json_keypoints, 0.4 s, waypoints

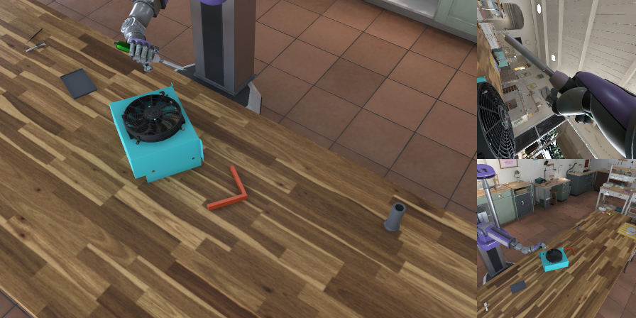R 673 327 277, 80 48 -37, -3 64 77, 0, tips 35 64 102, 19 32 74, 5 29 74, -9 26 68, -20 28 64. Base. Camera 1497 1298 1344, -52 -37 -77, -59 81 0
{"arm": {"points": [577.4, 268.7, 320.5, 673.1, 320.3, 268.8, 672.5, 333.1, 284.2], "thumb": [35.1, 64.3, 102.0], "index": [18.8, 32.1, 74.5], "middle": [5.5, 28.9, 73.6], "ring": [-8.5, 26.0, 68.4], "little": [-19.7, 28.4, 64.3]}, "base": [0.0, 0.0, 0.000]}

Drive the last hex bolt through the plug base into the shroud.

{"arm": {"points": [566.4, 286.4, 322.0, 666.5, 339.5, 281.0, 661.3, 354.6, 293.0], "thumb": [34.0, 65.4, 101.4], "index": [19.1, 31.5, 72.6], "ring": [-8.7, 25.9, 68.1], "little": [-17.5, 29.3, 56.4]}, "base": [0.0, -0.1, 0.000]}
